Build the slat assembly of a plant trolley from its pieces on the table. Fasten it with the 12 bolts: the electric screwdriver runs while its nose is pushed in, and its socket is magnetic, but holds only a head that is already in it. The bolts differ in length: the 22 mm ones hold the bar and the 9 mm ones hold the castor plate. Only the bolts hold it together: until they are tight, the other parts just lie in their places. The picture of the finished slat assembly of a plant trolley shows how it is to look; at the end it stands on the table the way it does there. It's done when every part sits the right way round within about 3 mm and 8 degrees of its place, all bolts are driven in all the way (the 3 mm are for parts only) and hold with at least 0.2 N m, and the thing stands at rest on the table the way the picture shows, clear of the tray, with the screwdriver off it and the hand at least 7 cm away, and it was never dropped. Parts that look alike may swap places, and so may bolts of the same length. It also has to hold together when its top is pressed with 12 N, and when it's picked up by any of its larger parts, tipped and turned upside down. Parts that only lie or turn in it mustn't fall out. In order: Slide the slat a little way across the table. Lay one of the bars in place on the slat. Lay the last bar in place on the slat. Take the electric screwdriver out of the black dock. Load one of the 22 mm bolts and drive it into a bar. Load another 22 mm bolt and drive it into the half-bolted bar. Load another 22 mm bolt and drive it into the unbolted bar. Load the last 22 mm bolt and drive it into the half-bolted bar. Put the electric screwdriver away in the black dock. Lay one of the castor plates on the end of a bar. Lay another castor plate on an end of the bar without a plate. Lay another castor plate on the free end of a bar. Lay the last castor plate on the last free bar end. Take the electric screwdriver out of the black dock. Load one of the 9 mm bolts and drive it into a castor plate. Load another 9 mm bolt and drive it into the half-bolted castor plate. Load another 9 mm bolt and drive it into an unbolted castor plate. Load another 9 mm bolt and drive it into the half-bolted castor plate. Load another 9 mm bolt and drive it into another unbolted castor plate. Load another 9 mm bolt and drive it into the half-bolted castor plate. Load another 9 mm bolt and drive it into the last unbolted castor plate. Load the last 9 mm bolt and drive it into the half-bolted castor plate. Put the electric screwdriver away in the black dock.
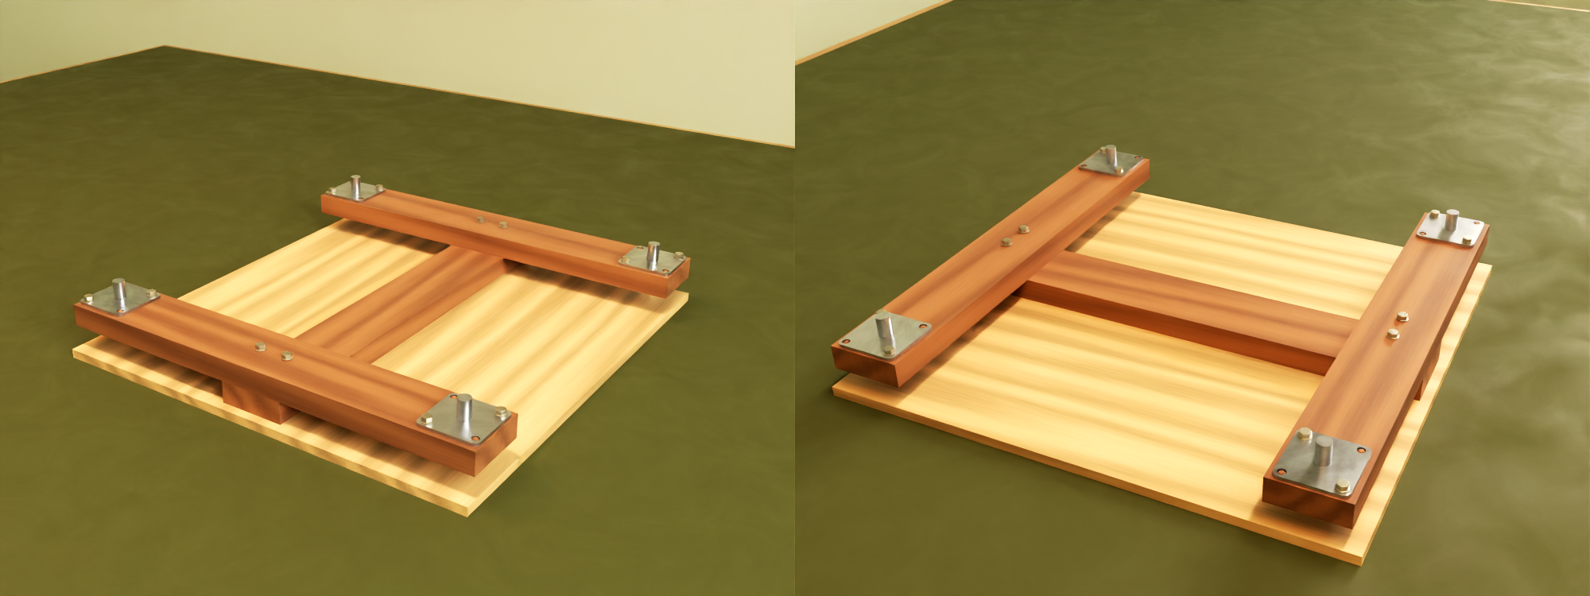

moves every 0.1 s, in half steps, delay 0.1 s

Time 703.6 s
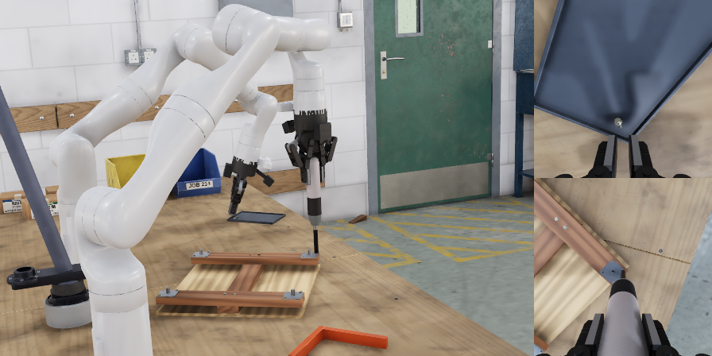C511 R523584671500600501583500556032e490500598 L470631789469595498508500400010e455508741

hold
hold
hold
hold
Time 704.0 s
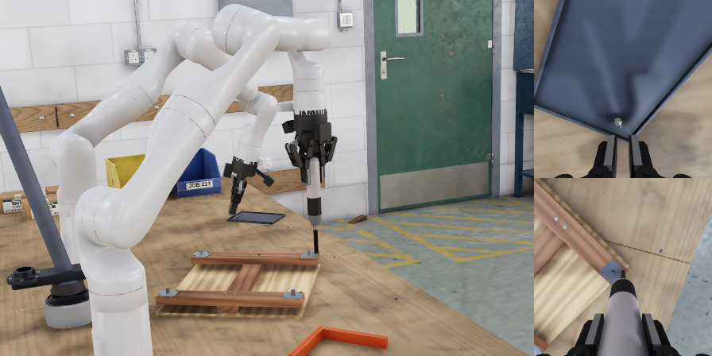C511 R523584671500600501583500556032e490500598 L470631789469595498508500400010e455508741

hold
hold
hold
hold
